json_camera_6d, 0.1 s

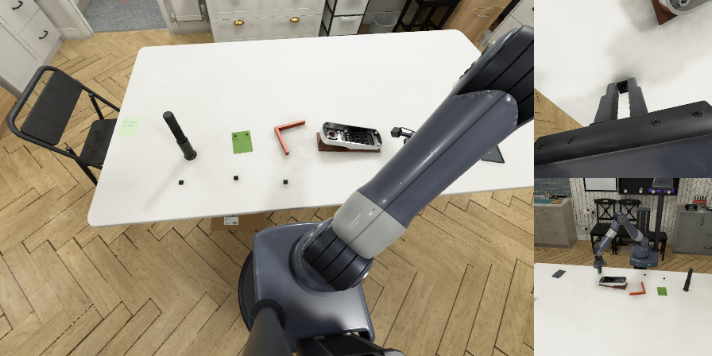R 480 -43 765, 1 47 88, 22 -86 46, 17. Base. Camera 676, 0 -47 -88
{"arm": {"position": [0.480, -0.043, 0.765], "rotation": [-0.974, -0.195, 0.112, 0.225, -0.860, 0.458], "gripper": 0.017}, "base": [0.000, 0.000, 0.000]}

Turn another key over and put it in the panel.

{"arm": {"position": [0.480, -0.043, 0.766], "rotation": [-0.974, -0.196, 0.110, 0.225, -0.860, 0.459], "gripper": 0.015}, "base": [0.000, 0.000, 0.000]}
